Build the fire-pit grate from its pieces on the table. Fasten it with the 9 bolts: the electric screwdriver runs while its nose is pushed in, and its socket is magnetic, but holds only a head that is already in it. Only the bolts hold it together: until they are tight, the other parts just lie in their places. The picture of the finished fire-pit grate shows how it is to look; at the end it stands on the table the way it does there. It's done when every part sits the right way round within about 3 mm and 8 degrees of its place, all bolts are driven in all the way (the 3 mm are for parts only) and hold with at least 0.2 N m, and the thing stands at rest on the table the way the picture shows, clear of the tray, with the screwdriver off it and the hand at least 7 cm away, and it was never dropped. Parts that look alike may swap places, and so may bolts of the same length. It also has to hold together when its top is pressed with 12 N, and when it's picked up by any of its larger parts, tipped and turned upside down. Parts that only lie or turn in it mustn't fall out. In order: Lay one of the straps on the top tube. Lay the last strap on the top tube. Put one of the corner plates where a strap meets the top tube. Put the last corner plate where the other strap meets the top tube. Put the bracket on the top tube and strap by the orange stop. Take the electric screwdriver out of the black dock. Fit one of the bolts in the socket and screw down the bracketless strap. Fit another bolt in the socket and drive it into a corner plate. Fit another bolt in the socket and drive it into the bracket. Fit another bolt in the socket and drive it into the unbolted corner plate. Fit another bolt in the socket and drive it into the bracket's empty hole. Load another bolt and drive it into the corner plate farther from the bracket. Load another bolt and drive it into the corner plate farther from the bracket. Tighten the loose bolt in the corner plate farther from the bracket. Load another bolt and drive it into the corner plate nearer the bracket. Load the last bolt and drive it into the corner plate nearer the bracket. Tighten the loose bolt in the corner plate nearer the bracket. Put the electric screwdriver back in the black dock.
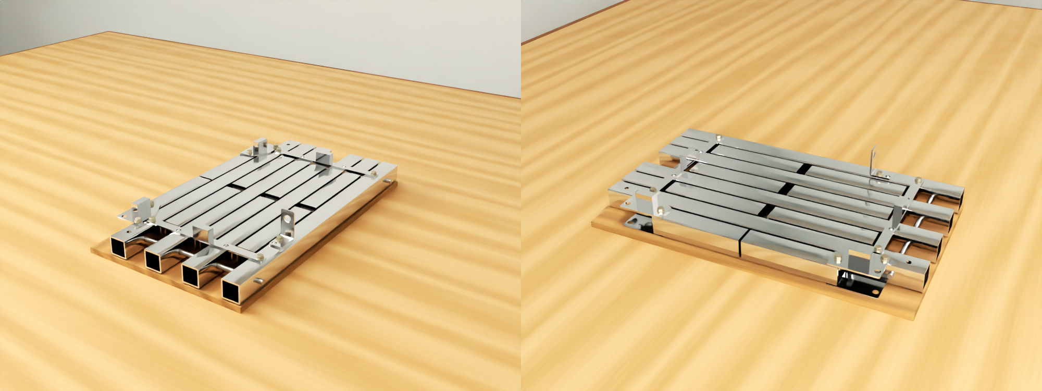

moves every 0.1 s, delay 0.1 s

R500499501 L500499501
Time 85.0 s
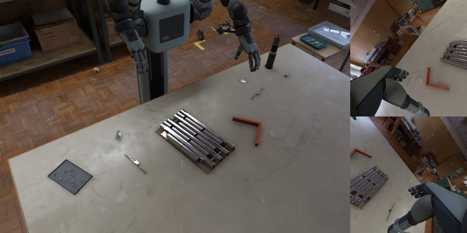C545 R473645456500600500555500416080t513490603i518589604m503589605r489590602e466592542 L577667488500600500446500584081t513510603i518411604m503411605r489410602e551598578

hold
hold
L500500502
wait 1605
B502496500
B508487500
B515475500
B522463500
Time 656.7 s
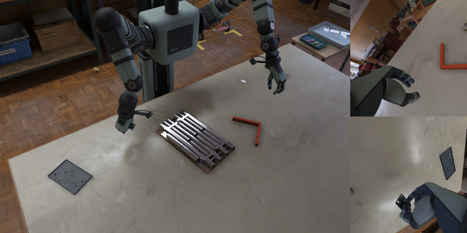C545 R458722451508570571454566440000t515529590i516545592m505538552r491536547e448615472 L617703490500600501445499583022t512478604i519444606m505443605r492466555e595610565

R514499500507475485500
R514500500506475484500
R514500500505475484500
R513499500505475484500
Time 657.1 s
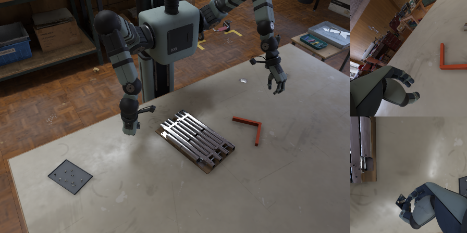C545 R463722450495562578493578438000t515529590i516545592m505538552r491536547e447617470 L616703490500600501445499583022t512478604i519444606m505443605r492466555e595610565

R513499501504475484500
R513499501502475484500
R514499502501475483500
R513499502501475483500
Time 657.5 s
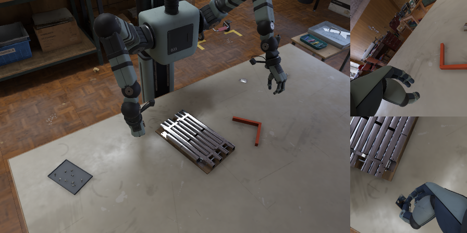C545 R469722450480561577533578446000t515529590i516545592m505538552r491536547e447618469 L616703490500600501445499583022t512478604i519444606m505443605r492466555e595610565

R513499502500475483500
R513499502499476483500
R513498502498476483500
R513497502498476483500e497505497
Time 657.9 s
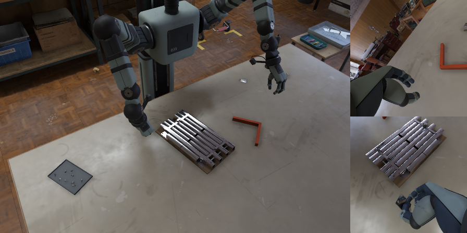C545 R475722450469569566571563468000t515529590i516545592m505538552r491536547e447620468 L616703490500600501445499583022t512478604i519444606m505443605r492466555e595610565

R513498502497476483500
R513499502496476482500
R513498502495476482500
R513498502494477482500
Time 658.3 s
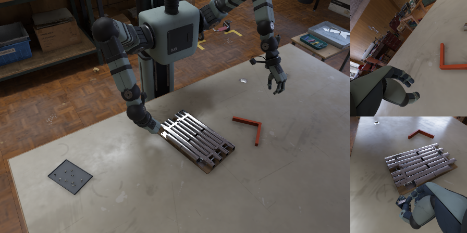C545 R480721450467580550591541494000t515529590i516545592m505538552r491536547e445621467 L616703490500600501445499583022t512478604i519444606m505443605r492466555e595610565

R513498503494477482500
R513498503493477482500
R513498503492477482500
R514499502491478482500
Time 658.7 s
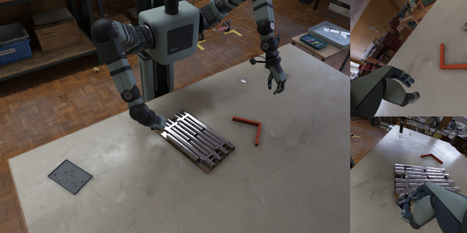C545 R486721450474590534596520520000t515529590i516545592m505538552r491536547e445622467 L616703490500600501445499583022t512478604i519444606m505443605r492466555e595610565

R514500502491479482500
R515501503491480483500
R514503503492482484500
R513504502492484486500
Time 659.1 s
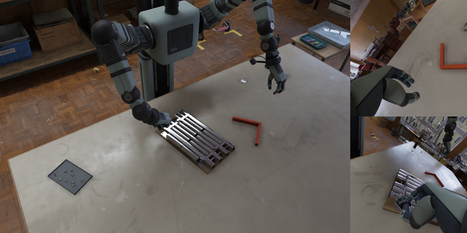C545 R492722450491598517588500547000t515529590i516545592m505538552r491536547e445623466 L616703490500600501445499583022t512478604i519444606m505443605r492466555e595610565

R511507501493487488500
R508510502494490491500
R505513502496493494500
R502514501498496497500
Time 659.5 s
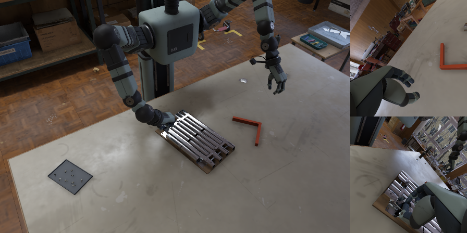C545 R497726450504600507578492562000t515529590i516545592m505538552r491536547e447627463 L616703490500600501445499583022t512478604i519444606m505443605r492466555e595610565

R501512501499499498500
hold
R499501501500500500500
hold
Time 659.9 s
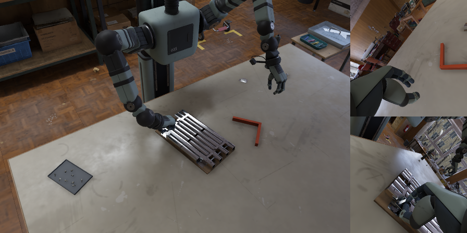C545 R497730450506600506576491564000t515529590i516545592m505538552r491536547e448629462 L616703490500600501445499583022t512478604i519444606m505443605r492466555e595610565

R500499501
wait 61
Ri501494497
hold
hold
